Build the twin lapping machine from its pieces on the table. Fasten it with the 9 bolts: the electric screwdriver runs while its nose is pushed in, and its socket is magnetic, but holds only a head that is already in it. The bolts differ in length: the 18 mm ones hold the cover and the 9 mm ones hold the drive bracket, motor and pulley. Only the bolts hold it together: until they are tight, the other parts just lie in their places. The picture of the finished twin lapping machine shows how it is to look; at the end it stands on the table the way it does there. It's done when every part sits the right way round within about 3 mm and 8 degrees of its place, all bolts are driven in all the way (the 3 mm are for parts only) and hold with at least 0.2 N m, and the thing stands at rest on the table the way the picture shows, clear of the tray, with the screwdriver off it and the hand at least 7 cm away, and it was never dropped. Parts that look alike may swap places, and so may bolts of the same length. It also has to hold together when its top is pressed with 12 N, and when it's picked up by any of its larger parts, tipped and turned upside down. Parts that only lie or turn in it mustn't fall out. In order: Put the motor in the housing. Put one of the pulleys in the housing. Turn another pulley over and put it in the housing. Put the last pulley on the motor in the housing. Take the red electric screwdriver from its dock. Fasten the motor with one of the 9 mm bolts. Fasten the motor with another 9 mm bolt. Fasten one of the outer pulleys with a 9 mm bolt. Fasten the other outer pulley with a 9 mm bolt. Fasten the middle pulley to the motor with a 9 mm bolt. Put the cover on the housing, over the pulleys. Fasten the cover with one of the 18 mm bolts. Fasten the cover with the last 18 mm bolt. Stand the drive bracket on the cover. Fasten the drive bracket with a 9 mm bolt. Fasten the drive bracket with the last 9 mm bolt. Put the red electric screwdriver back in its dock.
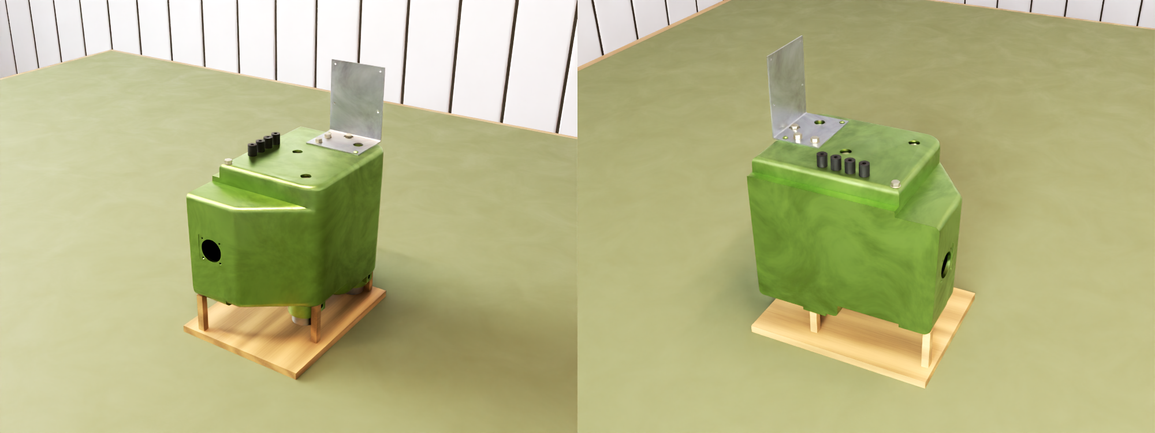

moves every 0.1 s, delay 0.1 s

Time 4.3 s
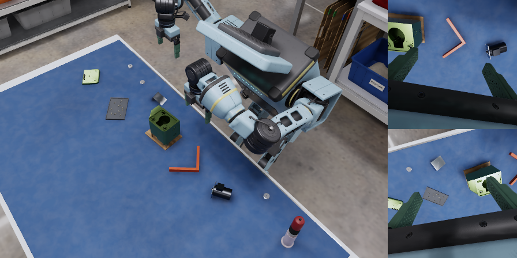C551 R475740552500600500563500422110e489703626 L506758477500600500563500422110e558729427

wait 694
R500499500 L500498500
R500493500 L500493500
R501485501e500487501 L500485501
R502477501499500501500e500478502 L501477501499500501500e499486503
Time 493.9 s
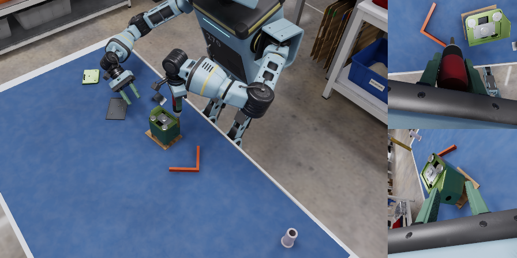C551 R434792526554549432420555477043e434767634 L486755484500600499467501594037e555716456

R483508511514510493500
R484508511514510493505
R484508511514511493500
R483508511513512493504
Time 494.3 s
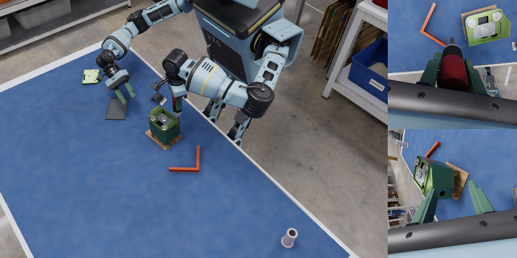C551 R427795530550558435425566502052e432763636 L486755484500600499467501594037e555716456

R483507512513512493500
R484507512513512494505
R484507513513512494500
R484507513513512494505
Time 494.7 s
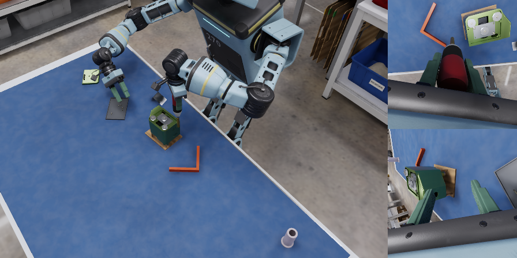C551 R420799535544566439434570528061e431760637 L486755484500600499467501594037e555716456

R483507513513513494500
R483507514512514494504
R483507515512514494500
R483506515512514495505
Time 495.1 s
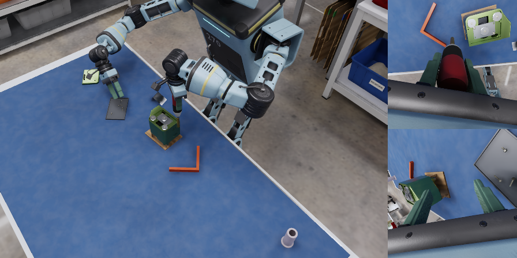C551 R413802541539573444449568553070e429756639 L486755484500600500467501594037e555716456

R483507515512514495500
R483507516511514495504
R483506517511515495500
R483506517511516495505
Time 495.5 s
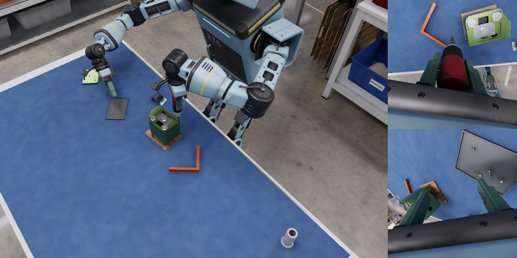C551 R406804548533579449468560573079e428754640 L486755484500600499467501594037e555716456

R483505517510516496500
R483505517510515496504
R483506518510515496500
R484506519510516496504
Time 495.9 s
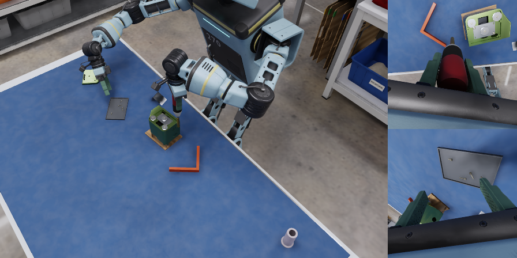C551 R398807555528585455490549587088e428751642 L486755484500600499467501594037e555716456

R484505519510516496500
R484504519509516497505
R484504519509516497500
R484504519509517497504
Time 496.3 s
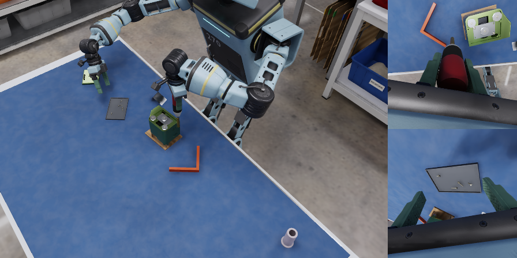C551 R391809563522590461514536592097e427750643 L486755484500600499467501594037e555716456

R484504518509517498500
R484504519509517498503
R485505519508517498500
R486505519508516498500
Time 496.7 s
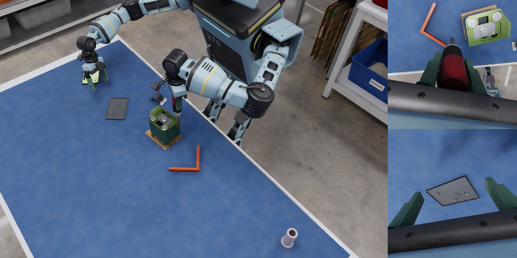C551 R385810570517593468536524590104e427748644 L486755484500600499467501594037e555716456

R486503520507517498500
R486502521507517499500
R487503522507517499500
R488503521507517499503
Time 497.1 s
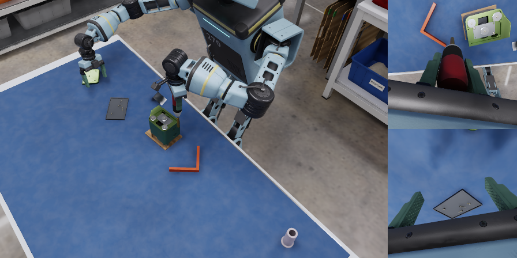C551 R379812578512596474558514580104e427747645 L486755484500600499467501594037e555716456

R487503522507518499500
R487503522507518500500
R487504522507517500500
R487506522507517500500
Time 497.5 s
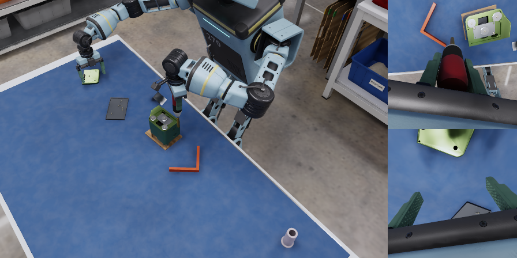C551 R372814588507598483580505560107e426746646 L486755484500600499467501594037e555716456

R488507522506518500500
R488508522506518501500
R488508523506518501500
R489508521506518501500
